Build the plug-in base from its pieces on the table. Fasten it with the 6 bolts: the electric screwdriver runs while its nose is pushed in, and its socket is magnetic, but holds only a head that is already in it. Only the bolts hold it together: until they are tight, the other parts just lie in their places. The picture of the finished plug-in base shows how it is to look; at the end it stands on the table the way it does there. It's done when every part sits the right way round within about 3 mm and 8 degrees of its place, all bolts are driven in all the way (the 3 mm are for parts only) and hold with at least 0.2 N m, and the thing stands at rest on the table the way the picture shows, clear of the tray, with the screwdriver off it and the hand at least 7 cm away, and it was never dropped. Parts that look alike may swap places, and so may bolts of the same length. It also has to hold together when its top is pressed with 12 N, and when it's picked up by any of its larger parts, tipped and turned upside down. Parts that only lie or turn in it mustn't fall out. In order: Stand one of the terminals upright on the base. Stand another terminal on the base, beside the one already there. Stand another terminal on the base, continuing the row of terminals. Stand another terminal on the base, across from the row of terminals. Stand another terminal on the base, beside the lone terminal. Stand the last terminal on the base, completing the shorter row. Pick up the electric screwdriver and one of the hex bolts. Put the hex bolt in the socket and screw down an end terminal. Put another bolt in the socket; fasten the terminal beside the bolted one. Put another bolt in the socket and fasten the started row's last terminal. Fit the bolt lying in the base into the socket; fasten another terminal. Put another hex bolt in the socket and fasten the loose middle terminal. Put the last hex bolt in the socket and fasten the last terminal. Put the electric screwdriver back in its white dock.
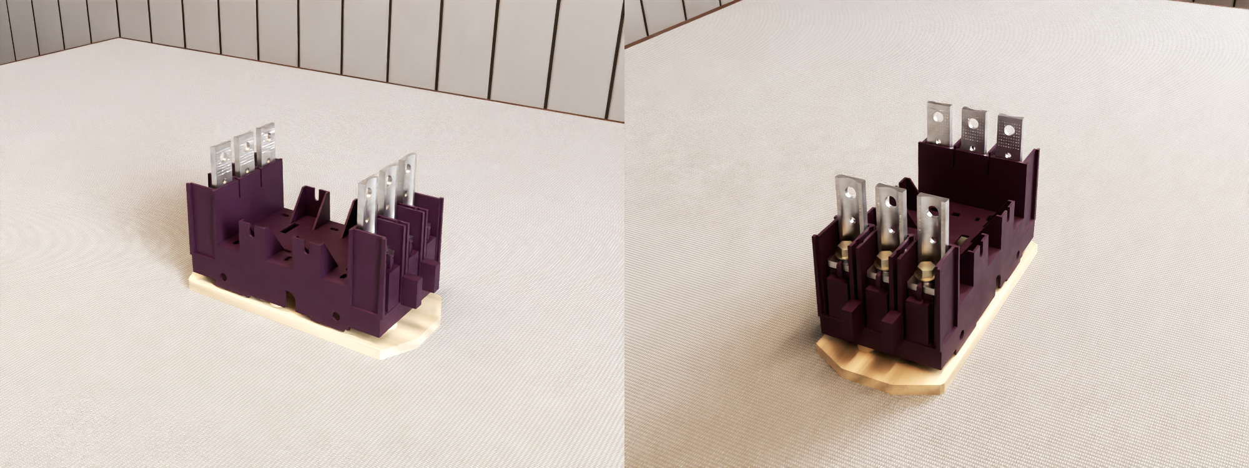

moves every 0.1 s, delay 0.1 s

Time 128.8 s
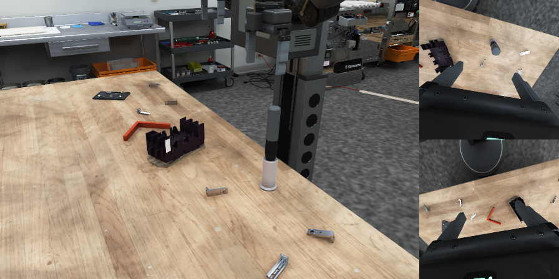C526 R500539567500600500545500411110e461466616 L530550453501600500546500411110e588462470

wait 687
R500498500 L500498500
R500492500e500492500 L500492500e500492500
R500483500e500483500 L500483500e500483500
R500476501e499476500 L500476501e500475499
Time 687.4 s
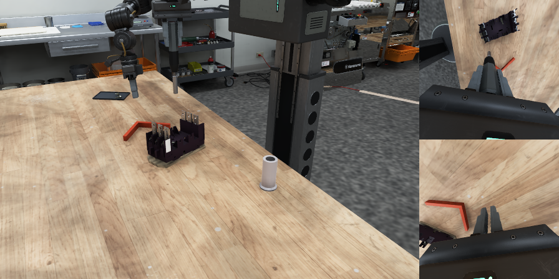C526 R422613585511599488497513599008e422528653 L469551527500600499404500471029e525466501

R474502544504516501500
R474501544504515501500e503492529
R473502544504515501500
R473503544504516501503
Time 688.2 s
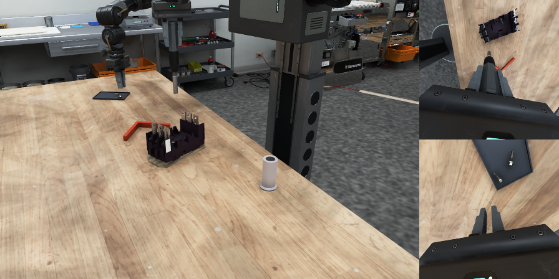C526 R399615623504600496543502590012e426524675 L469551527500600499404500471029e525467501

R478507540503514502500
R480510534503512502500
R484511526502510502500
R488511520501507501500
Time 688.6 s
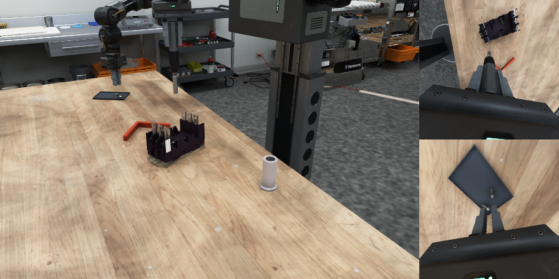C526 R390618639501600499560500580012e428525680 L469551527500600499404500471029e525467501

R493510512501504501500
R497509505501502501500
hold
hold
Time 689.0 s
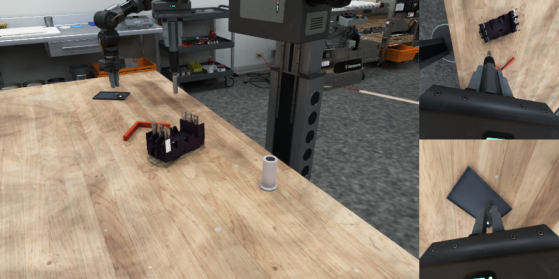C526 R387622644500600500564500577012e428527679 L469551527500600499404500471029e525467501

hold
hold
hold
R501500500
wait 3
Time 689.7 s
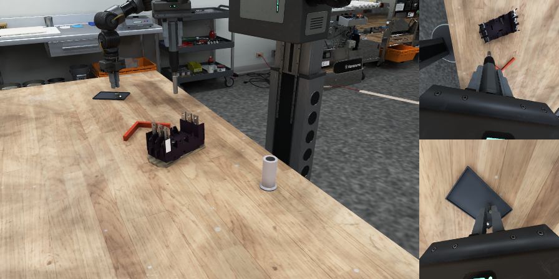C526 R387622644500600500564500577012e428527679 L469551527500600499404500471029e525467501

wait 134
R500498500
R500496500
R500492500
R500488501
R500484500e500489503
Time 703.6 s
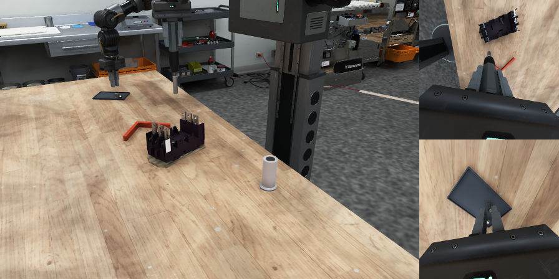C526 R387619644500600500564500577012e428526680 L469551527500600499404500471029e525467501

R501483500
R500484499
R500488500
R500493500
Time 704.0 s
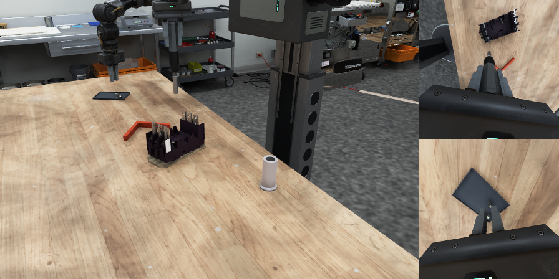C526 R387613644500600500564500577012e428522681 L470552527500600499404500471029e525466501

R500497500
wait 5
R501499500
hold
R500499499 B500500503
R498500492500499500500 L504499496500499500500 B500500516
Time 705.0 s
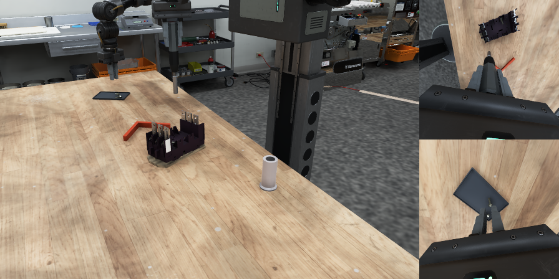C526 R387612643500600500564500577012e428522681 L469551527500600499404500471029e525466501

R496500477500496500500 L511499488500496500500 B500500534
R496499462500494500500 L517499479501494500500 B500500546
R498498461501495500500 L519499478501495500500 B500500546
R501498481 L511499488 B500500534
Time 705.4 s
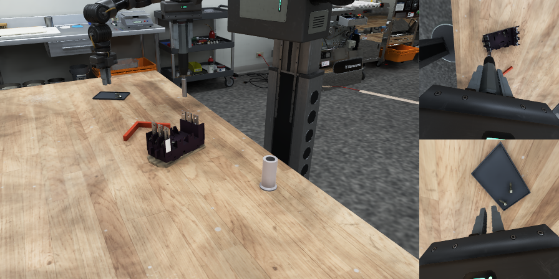C526 R383613613500600500551500586012e418523653 L483551512500600500410500456029e543466490

R501499512500502501500 L496498506500501500500 B500500515
R499501538499505500500 L482497522499505500500
R498502544499505500500 L477497525499506499500
R499501529499504500500 L485498515499504499500
